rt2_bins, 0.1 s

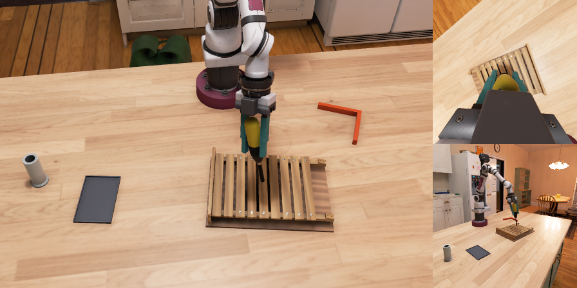R 435 9 200, 38 -4 -93, -57 -79 -20, 34. Camera 1131 -171 995, -67 9 -74, 13 99 0

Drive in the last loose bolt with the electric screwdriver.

0 117 133 128 123 132 116 255
